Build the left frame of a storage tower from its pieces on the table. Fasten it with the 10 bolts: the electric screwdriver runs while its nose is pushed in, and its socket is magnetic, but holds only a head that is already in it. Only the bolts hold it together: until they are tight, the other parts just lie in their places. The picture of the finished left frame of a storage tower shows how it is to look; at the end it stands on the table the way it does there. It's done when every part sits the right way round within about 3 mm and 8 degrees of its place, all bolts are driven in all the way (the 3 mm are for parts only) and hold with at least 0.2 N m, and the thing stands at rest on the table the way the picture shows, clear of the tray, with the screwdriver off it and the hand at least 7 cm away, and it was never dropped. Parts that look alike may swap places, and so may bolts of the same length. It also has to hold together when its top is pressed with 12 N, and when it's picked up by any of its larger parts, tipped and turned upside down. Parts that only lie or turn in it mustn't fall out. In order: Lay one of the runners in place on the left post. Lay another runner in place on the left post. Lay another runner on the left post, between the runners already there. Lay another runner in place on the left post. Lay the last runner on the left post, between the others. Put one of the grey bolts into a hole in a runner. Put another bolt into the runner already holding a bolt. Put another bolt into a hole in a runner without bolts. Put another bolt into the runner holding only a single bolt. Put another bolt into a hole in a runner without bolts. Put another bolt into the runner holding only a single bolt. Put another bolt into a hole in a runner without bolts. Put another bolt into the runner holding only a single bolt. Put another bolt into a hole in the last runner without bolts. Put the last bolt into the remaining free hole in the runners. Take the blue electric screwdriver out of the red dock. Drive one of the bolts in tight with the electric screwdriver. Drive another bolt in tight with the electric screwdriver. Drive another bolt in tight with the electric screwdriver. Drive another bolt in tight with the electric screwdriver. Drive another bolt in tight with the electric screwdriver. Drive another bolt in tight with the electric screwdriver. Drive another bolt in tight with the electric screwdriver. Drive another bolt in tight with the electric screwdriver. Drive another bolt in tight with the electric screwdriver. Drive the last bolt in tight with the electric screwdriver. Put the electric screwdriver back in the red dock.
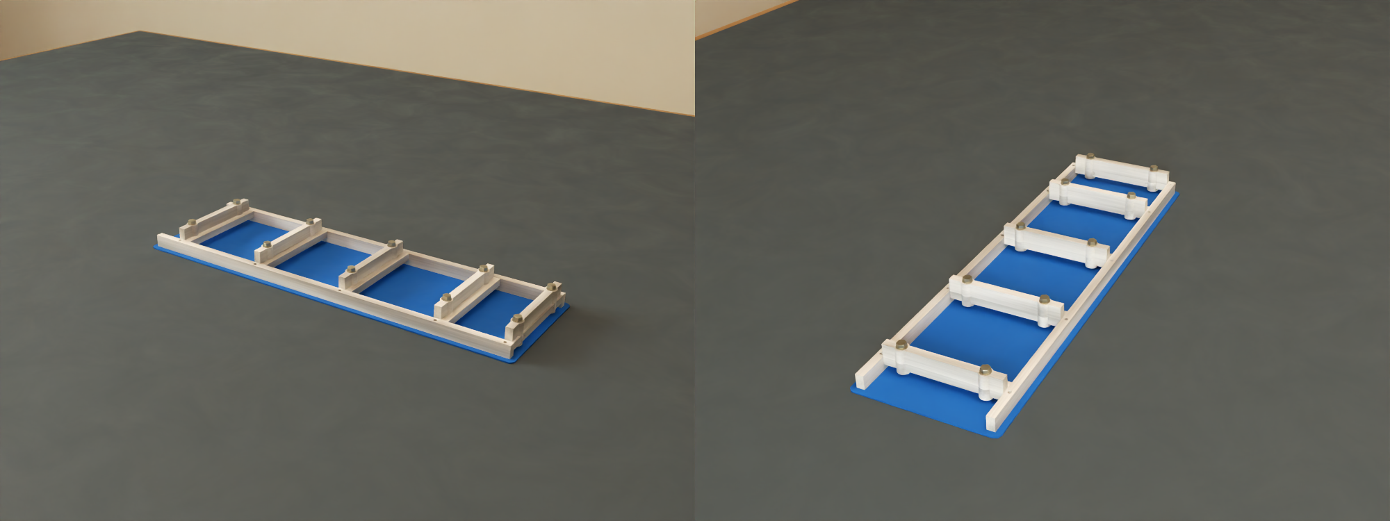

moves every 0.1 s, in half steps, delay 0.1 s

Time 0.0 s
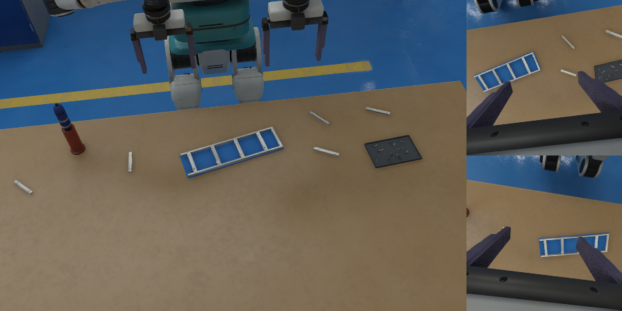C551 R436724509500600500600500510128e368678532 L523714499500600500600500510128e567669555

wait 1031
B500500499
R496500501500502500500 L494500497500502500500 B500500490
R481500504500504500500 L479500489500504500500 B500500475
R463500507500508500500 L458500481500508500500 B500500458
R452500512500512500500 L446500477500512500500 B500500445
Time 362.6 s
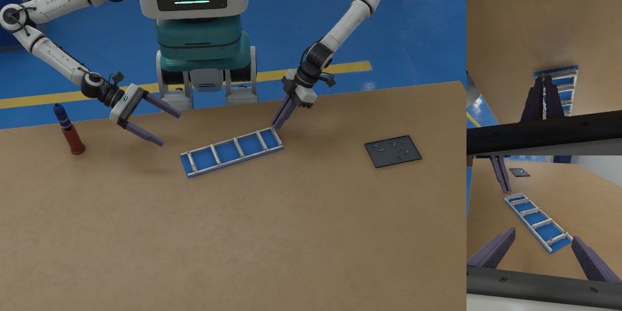C551 R433768490585542468464500407109e321708552 L513783503454586480533496406006e591701570

hold
L500504500
hold
hold
hold
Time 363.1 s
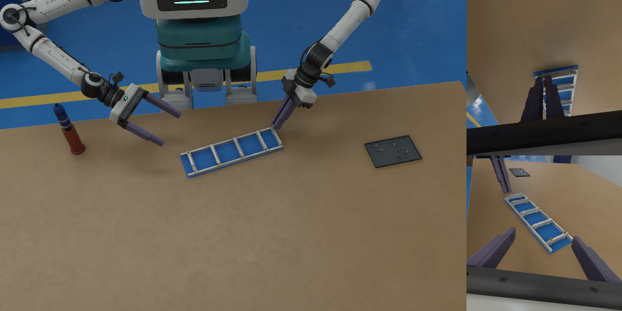C551 R433768490585542468464500407109e321708552 L512783502453586480533496406006e591701570

hold
hold
hold
hold
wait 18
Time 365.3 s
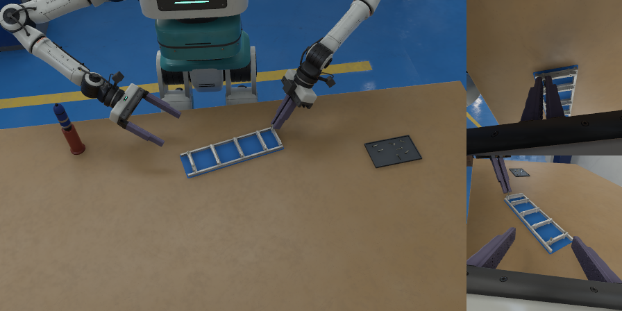C551 R433768490585542468464500407109e321708552 L512783502453586480533496406006e591701570

hold
hold
hold
hold
hold
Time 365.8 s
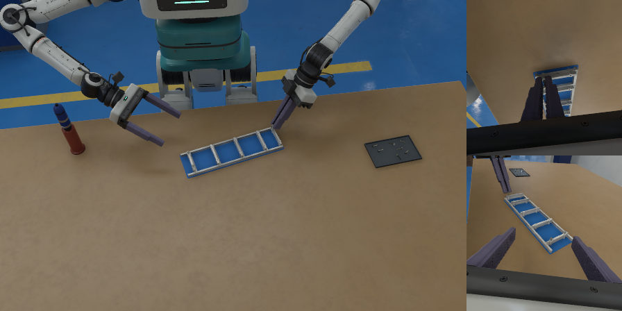C551 R433768490585542468464500407109e321708552 L512783502453586480533496406006e591701570

hold
hold
hold
hold
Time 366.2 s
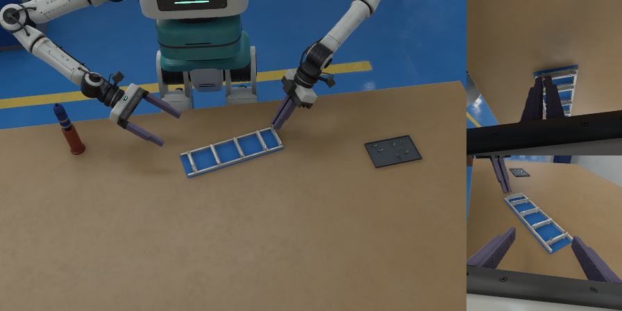C551 R433768490585542468464500407109e321708552 L512783502453586480533496406006e591701570

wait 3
L502502502
L502500500
L502498500
hold
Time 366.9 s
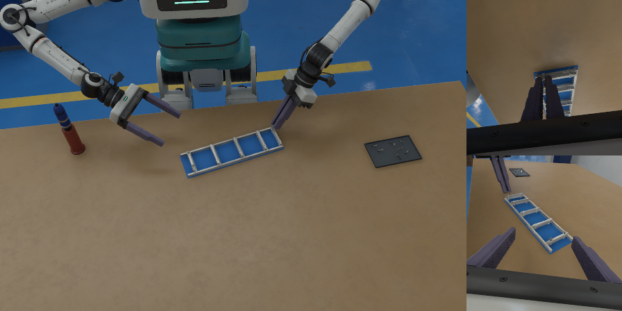C551 R433768490585542468464500407109e321708552 L513783503454586480533496406006e591701570

hold
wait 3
L498502498
hold
L500502500
